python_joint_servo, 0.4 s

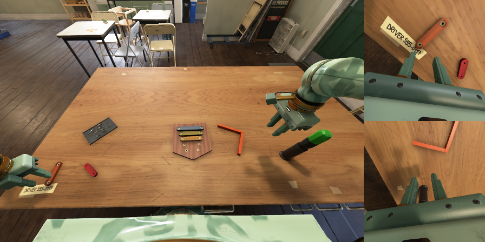R joints 126 73 -122 124 121 -96 -14, 399 -337 183, 0 0 -100, 100 4 0, 29. L joints 21 111 -58 118 102 -48 -117, 266 521 66, 0 0 -100, 59 -81 0, 38. Torso joints 284. Base. Camera 162 -1 550, 60 -1 -80, -1 -100 0
right.servo_j([2.192, 1.277, -2.124, 2.168, 2.120, -1.678, -0.249])
right.gripper.move(0.029)
left.servo_j([0.371, 1.940, -1.016, 2.061, 1.782, -0.829, -2.036])
left.gripper.move(0.038)
torso.move(0.284)
base.move(0.000, 0.000, 0.000)

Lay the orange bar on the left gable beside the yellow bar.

left.servo_j([0.373, 1.901, -1.003, 2.022, 1.784, -0.856, -2.151])
left.gripper.move(0.034)
